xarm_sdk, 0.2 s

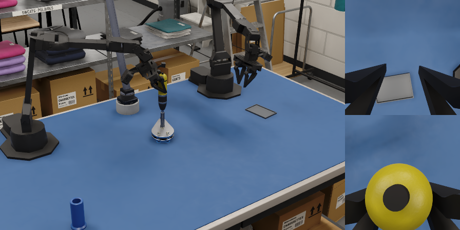R 276 -2 202, 21 45 -87, 91 -42 0, 34. L 306 382 146, -1 -18 -98, -99 11 -2, 40. Camera 1790 -1032 1016, -73 52 -45, 58 82 1
right.set_servo_cartesian([276.4, -2.3, 202.0, 180.0, -30.0, 65.2])
right.set_gripper_position(435)
left.set_servo_cartesian([306.2, 382.3, 146.2, -179.1, -10.3, -96.6])
left.set_gripper_position(517)

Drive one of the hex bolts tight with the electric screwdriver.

right.set_servo_cartesian([276.2, -2.0, 200.1, 180.0, -29.8, 65.2])
right.set_gripper_position(377)
left.set_servo_cartesian([306.2, 382.3, 146.0, -179.1, -10.3, -96.6])
left.set_gripper_position(516)
